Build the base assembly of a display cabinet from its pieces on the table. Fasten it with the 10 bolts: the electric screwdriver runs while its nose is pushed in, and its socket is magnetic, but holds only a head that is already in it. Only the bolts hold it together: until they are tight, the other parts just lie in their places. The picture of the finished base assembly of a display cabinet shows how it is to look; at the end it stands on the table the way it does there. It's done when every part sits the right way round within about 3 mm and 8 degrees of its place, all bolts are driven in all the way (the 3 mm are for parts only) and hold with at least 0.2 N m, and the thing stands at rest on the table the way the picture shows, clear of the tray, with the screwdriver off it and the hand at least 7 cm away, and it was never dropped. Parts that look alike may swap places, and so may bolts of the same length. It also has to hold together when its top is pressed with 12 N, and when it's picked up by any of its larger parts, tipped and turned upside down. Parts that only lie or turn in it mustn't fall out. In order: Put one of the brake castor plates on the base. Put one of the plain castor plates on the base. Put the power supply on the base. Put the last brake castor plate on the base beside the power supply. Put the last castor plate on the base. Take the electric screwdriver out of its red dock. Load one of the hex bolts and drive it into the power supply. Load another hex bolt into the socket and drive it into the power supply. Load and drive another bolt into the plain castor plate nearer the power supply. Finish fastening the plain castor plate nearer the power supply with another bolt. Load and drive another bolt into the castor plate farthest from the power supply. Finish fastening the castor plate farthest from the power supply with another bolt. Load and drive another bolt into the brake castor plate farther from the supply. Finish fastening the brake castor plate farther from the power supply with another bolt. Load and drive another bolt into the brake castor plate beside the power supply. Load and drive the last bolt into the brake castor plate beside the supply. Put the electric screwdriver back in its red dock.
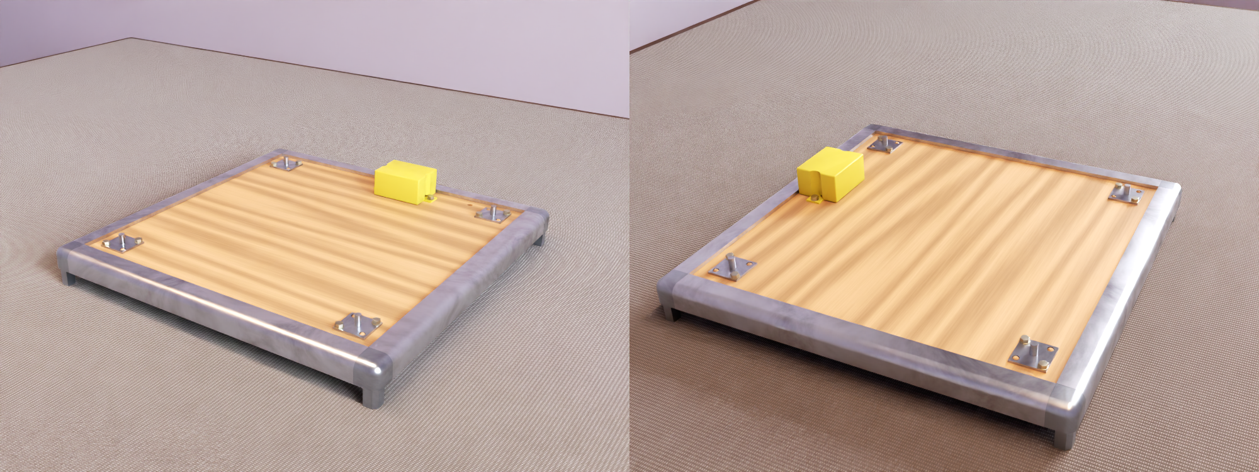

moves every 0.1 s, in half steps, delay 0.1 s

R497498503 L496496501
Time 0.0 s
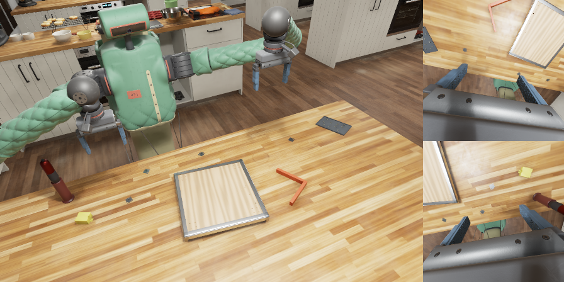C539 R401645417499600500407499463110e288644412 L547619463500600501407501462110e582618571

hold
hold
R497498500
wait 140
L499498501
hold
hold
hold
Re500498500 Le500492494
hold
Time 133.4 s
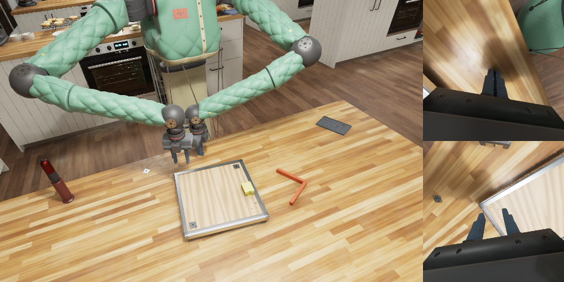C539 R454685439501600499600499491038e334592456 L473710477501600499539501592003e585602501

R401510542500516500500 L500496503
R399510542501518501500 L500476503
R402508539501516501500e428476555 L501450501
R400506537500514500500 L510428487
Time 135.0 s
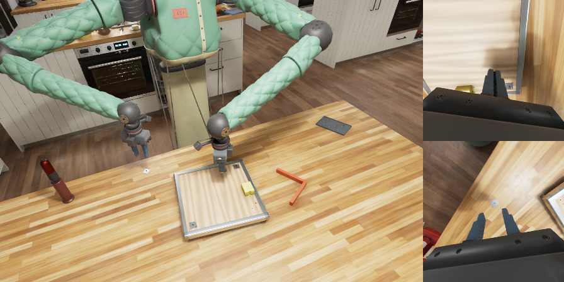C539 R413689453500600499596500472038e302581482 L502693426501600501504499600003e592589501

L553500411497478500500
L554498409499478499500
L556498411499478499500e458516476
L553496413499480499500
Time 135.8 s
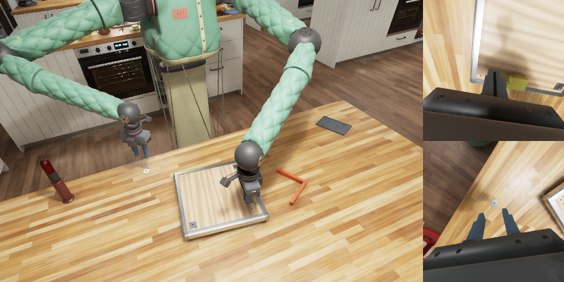C539 R413689453500600499596500472038e302581482 L522693390501600500477500597003e579591495

R501498504 L506498492
hold
hold
hold
hold
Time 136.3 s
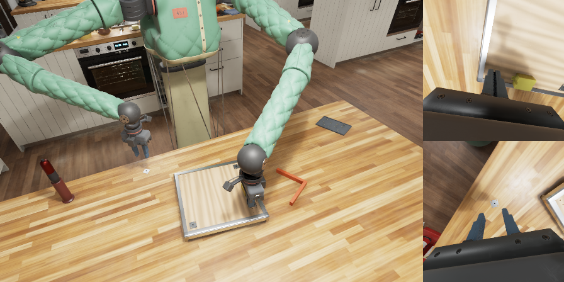C539 R413689453500600499596500472038e302581482 L523693389502600500477501597003e578592494

hold
hold
hold
L501496504
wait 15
L510510504499502501500
L518528507499506501500
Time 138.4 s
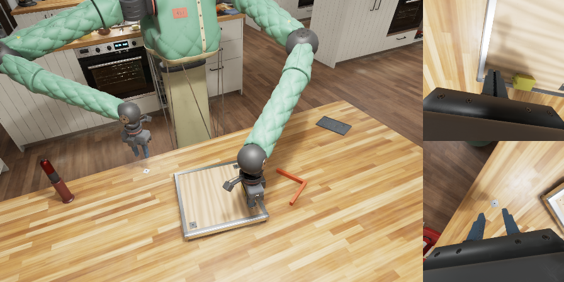C539 R413689453500600499596500472038e302581482 L523693389501600500477501597003e579592495

L520536509501506501500
L513534505500504500500
L504520502
hold
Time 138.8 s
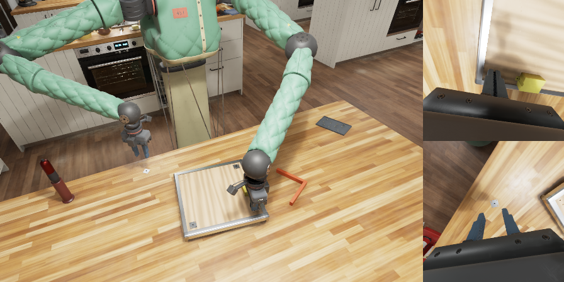C539 R413689453500600499596500472038e302581482 L526701390501600500480500598003e578597496

hold
hold
hold
hold
hold
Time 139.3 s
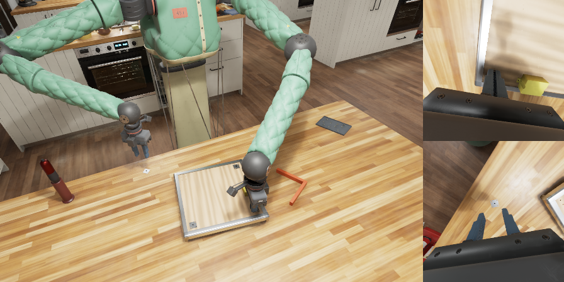C539 R413689453500600499596500472038e302581482 L526702390501600500480501598003e578597496

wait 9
L500498503
L500500503500502500500
L500500503
L500500503
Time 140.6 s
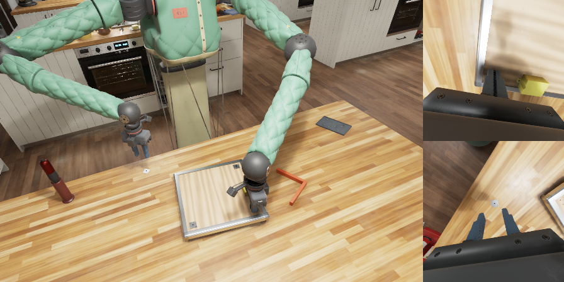C539 R413689453500600499596500472038e302581482 L526702390501600500481501598003e577597496

hold
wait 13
L501498504500500500515
L501498504500500500506
hold
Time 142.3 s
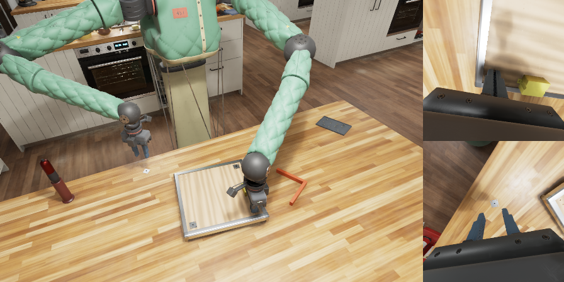C539 R413689453500600499596500472038e302581482 L526702390501600499481501598003e577597496

hold
hold
L500490503e482502490
L500482503
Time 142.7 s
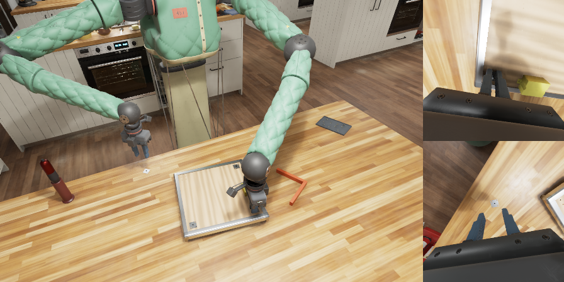C539 R413689453500600499596500472038e302581482 L526702390501600500481501598009e578597496

L500466503
L497448503
L493444501
L493450501e486482488
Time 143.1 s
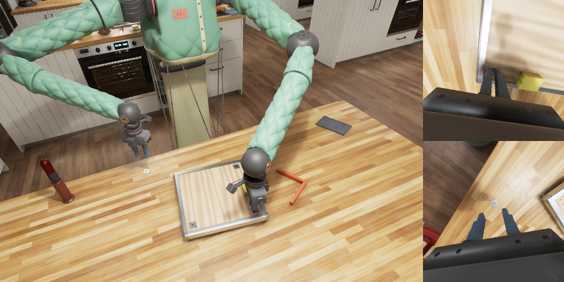C539 R413689453500600499596500472038e302582482 L525695390501600499481501598009e580592495

L496466501
L500482500
hold
hold
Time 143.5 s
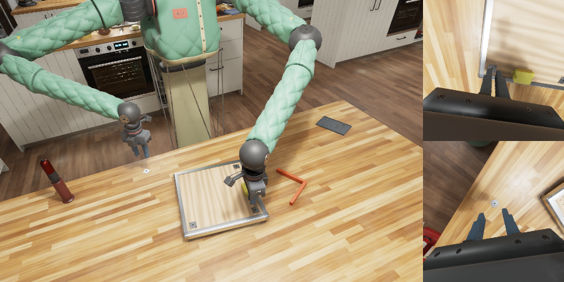C539 R413689453500600499596500472038e302582482 L524690389501600500481501598009e581589495

hold
hold
hold
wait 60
R501500501500498500474
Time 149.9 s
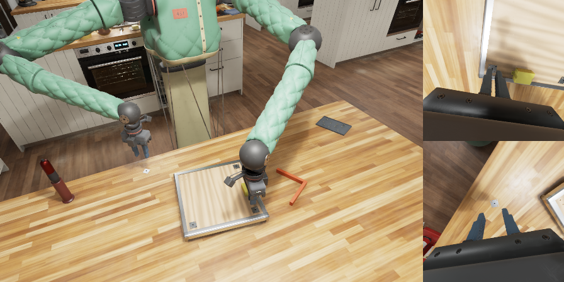C539 R413689453500600499596500472038e302581482 L524690389501600500481501598009e581589495

R500508500500488500500
R500516500500474500500
R500522500500452500500
R500522500500434500500e515506483
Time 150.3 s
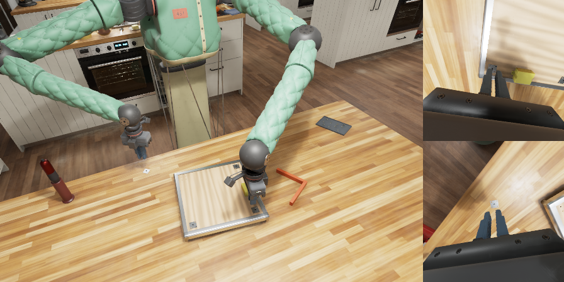C539 R413692452500600500600500491012e303583481 L524690389501600500481501598009e581589495

R499522501500426500500
R499520501500424500500
R499522501500422500500
R500520500500422500500e517504481
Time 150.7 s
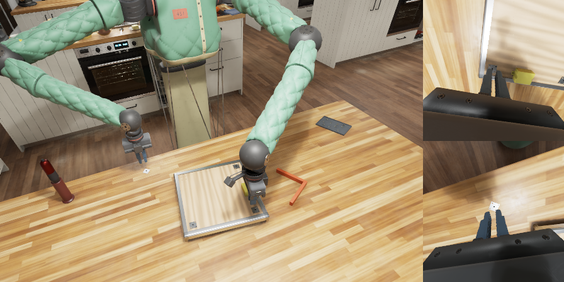C539 R413698452500600500589499545012e304583480 L524690389501600500481501598009e581589495

R500520500500422500500
R500520497499422501500
R500522500499424501500
R499522501500432500500
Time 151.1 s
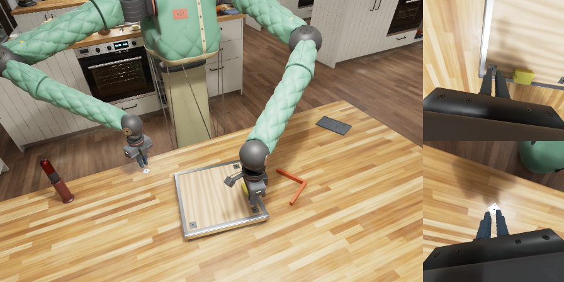C539 R413703452500600500551500586012e307584477 L524690389501600500481501598009e581590495

R499522501500448500500e517504483
R500522500500468500500
R501522501500486500500
R501520504500496500500
